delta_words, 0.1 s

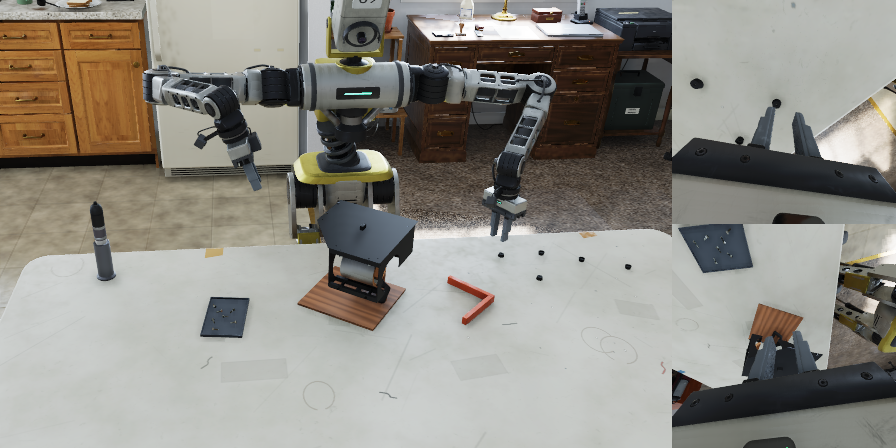R -167 744 1499, 34 94 4, -13 0 99, 25. L 474 969 1670, 0 100 0, -62 0 79, 26. Base. Camera 1037, 1 49 87, 100 -3 0

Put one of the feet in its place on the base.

R right 0 L right 1 down 2
